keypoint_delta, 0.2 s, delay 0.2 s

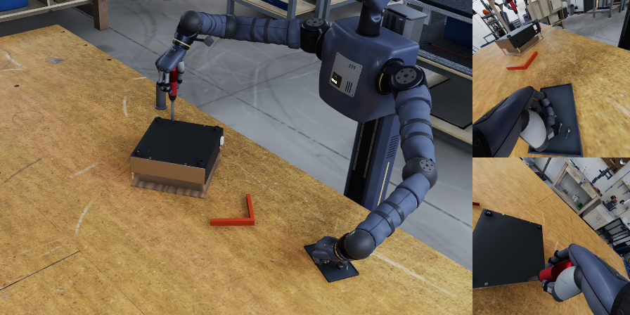R -152 910 1785, 4 100 7, -69 8 -72, 21, tips 16 29 124, 23 65 125, 7 66 124, -10 43 56, -22 41 51. L 342 1147 1233, 20 96 19, 69 0 -73, 0, tips 18 -39 106, 21 -51 108, 6 -44 67, -10 -40 60, -21 -40 54. Base. Camera 1152, 4 55 84, 100 -6 0

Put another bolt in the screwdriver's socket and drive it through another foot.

R500506500491501491512499513t506533486i498482494m499484494r500500500l500500500 L499489498500499501500499501t501493496i500508494m500499496r500499497l500499498 B500500500
